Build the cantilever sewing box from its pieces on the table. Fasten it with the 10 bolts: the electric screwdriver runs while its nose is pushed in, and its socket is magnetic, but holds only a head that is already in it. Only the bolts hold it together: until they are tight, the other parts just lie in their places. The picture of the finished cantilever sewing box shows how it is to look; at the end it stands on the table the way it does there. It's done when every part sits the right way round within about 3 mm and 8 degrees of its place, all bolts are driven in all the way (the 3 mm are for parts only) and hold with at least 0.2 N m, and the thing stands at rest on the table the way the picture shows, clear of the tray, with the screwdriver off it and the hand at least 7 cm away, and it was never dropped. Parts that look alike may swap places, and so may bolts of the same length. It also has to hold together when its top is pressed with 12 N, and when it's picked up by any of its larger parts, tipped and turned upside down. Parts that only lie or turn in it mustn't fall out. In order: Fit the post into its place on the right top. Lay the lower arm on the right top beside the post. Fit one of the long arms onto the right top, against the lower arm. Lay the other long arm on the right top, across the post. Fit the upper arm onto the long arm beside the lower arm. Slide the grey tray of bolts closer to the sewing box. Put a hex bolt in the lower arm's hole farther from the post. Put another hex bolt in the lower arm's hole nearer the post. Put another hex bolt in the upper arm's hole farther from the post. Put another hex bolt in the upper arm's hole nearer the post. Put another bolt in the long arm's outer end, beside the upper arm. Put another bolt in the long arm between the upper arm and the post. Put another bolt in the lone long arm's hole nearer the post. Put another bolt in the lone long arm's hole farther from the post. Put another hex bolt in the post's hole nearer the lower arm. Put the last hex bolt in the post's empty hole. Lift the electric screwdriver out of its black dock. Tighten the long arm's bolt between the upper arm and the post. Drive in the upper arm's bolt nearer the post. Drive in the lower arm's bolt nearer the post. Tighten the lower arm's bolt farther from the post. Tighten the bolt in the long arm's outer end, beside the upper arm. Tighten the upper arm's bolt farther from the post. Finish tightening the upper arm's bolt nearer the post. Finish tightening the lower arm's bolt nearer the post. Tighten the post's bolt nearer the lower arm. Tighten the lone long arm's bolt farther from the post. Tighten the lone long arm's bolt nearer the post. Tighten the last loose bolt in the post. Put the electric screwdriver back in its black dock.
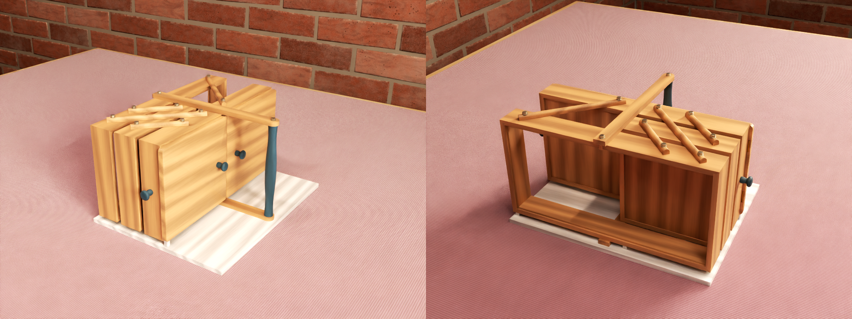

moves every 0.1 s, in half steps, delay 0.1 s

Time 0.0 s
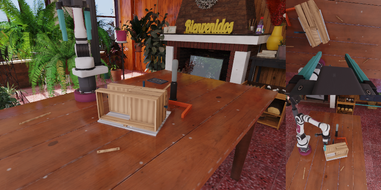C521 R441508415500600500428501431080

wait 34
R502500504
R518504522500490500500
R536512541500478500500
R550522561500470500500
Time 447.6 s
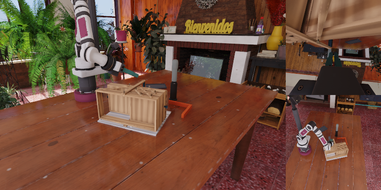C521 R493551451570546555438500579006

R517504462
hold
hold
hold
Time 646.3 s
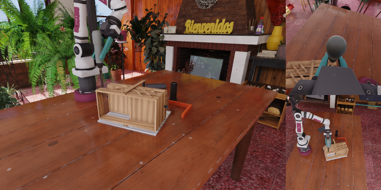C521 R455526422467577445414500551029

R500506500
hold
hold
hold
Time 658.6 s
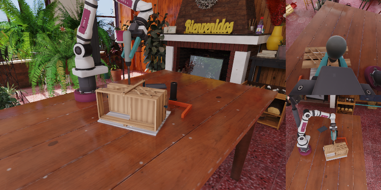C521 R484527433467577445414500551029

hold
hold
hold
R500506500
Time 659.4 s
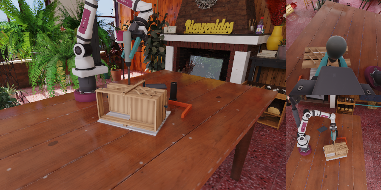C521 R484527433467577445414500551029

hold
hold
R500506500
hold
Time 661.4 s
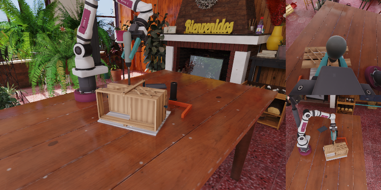C521 R484528433467577445414500551029

R500506500
hold
R500508500
hold
R500506500
hold
hold
R500508500
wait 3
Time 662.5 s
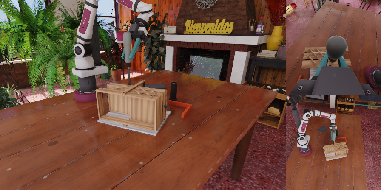C521 R484528433467576445414500551029

hold
hold
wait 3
R498508499
R498504499
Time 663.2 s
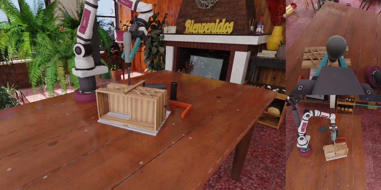C521 R484528433467576445414500551029

R496480500
R499454502
R511456513
R524474530
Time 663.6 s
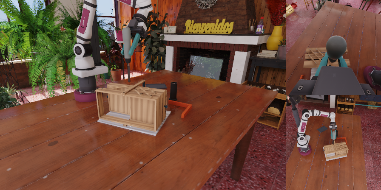C521 R484522433468577445414501551029

R542492552
R556500567
R556502567
R546500556
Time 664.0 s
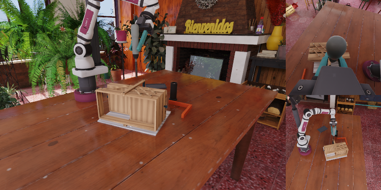C521 R493521445467577445414501552029

R534500542
R523502529
R513500514
hold
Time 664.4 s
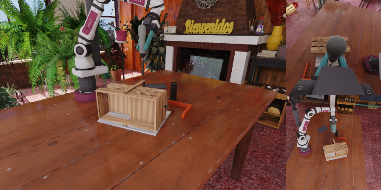C521 R499521453467577445414501552029

hold
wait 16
R500506500
R502516501
R503518499
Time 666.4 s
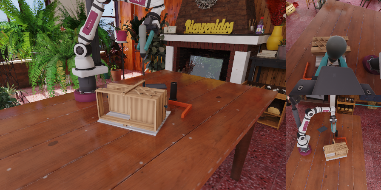C521 R499521453468577445414501552029

R502514501
R500508500
R500506500
R500504500
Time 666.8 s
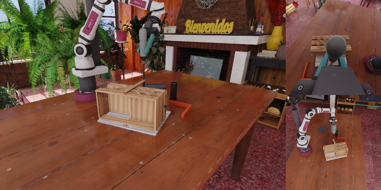C521 R500525453468577445414501551029

R500504500
hold
hold
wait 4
R500506500
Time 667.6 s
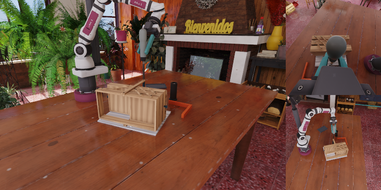C521 R500525453468577445414501551029

R500508500
hold
hold
hold
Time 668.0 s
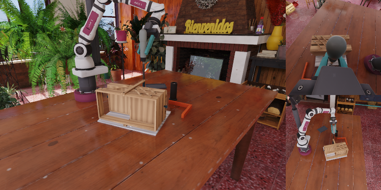C521 R500526453468577445414501551029

hold
R500506500
hold
hold
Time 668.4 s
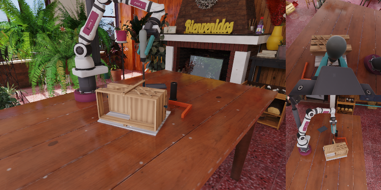C521 R500526453467577445414500552029

hold
R500504500
R500506500
hold
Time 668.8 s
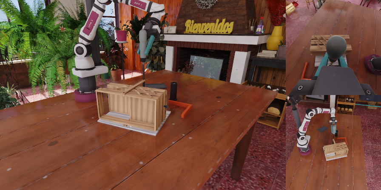C521 R500526453467577445414500551029

hold
hold
hold
hold
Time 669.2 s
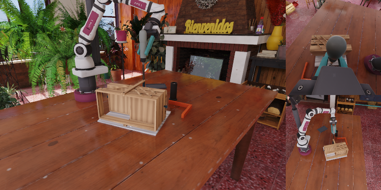C521 R500527453467577445414500551029

hold
hold
hold
hold
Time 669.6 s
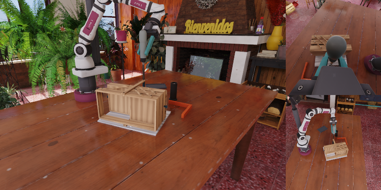C521 R500527453467577445414500551029

hold
hold
R500506500
hold
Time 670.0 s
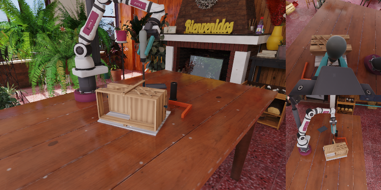C521 R500527453467577445414500551029

R498506499
hold
R498506499
hold
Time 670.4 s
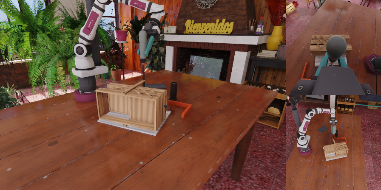C521 R500527453468577445414501551029

R500506500
hold
R500506500
hold
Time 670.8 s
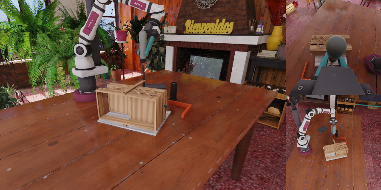C521 R500527453467577445414501551029

hold
R498508499
hold
hold
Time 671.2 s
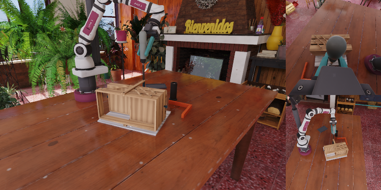C521 R500528453468577445414501551029

R501504498
hold
R500506500
R498508499
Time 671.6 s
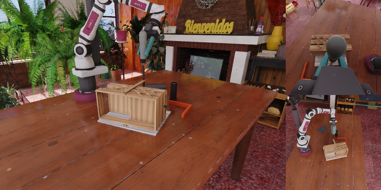C521 R500528453467577445414500551029

hold
hold
R500504500
hold
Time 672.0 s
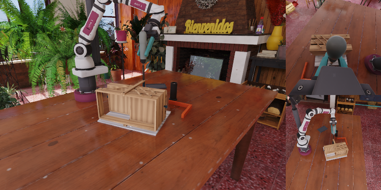C521 R500528453468577445414501551029

R500506500
hold
R499508497
hold
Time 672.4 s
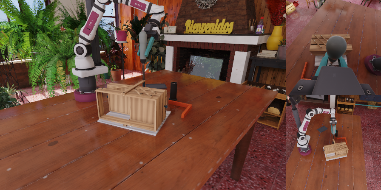C521 R500528453468577444414501550029

R498506499
hold
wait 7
R499508497
hold
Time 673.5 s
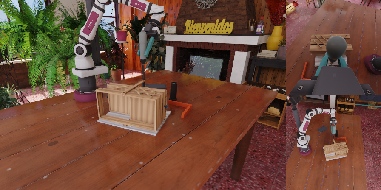C521 R500528453468577445414501551029

hold
R500506500
hold
hold
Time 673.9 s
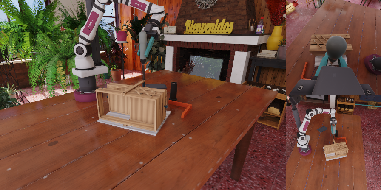C521 R500528453467577445414501551029

hold
hold
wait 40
R500500500
R498474499
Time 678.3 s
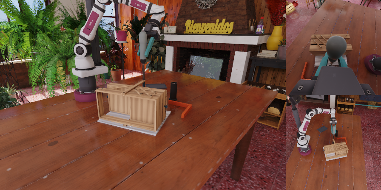C521 R500528453467577445414501551029

R501450503
R518452513500494500500
R536470525499488502500
R557490537497480501500
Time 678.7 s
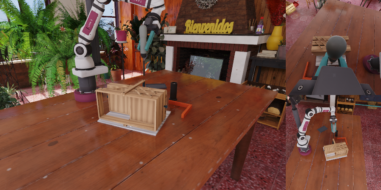C521 R502520455469577444413500549029

R574502549498476499500
R580510554500474500500
R579516556500472500500
R579520556500472500500
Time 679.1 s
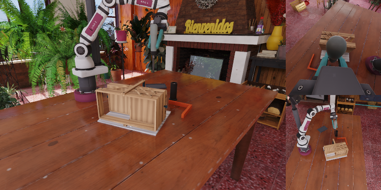C521 R515520463476576440407500537029

R580522554501474498500
R580526554499474497500
R578530553499474497500
R576536552498474499500
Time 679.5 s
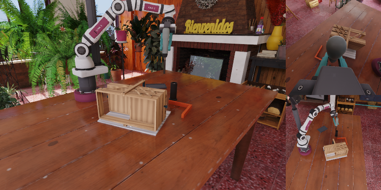C521 R531525475488576436402500519029

R569546548500476500500
R546564536501482498500
R526580519501490498500
R511590509
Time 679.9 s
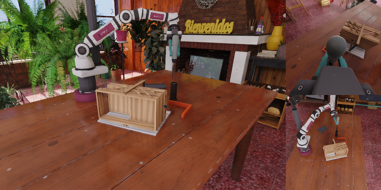C521 R544535484497576435400500503029

R503594502
R500590500
R500578500
R499558502
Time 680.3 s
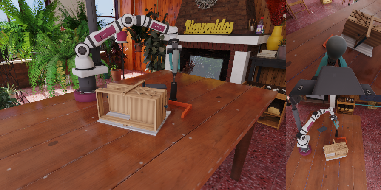C521 R545556485499576435400500502029

R499540502
R500526500
R500516500
R500506500
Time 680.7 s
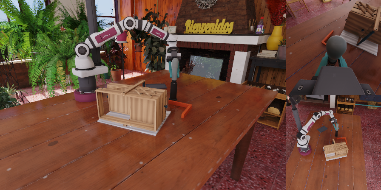C521 R545564485499576435400500502029

hold
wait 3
R500500500500500500517
hold
hold
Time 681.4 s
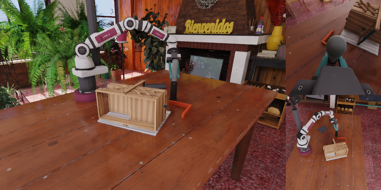C521 R545565485499576435400500502029

hold
hold
hold
R500500504
R499498522
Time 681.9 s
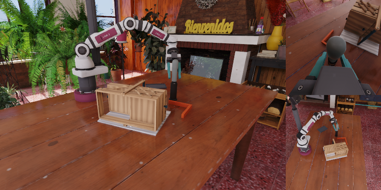C521 R545565485499576435400500502046

R499494543
R501488567
R502480582
R502474577
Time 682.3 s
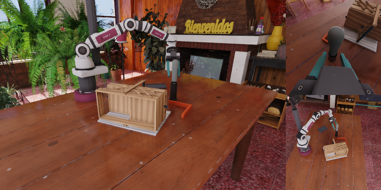C521 R545563494499576435400500502046

R501476563
R501484535
hold
R500500500
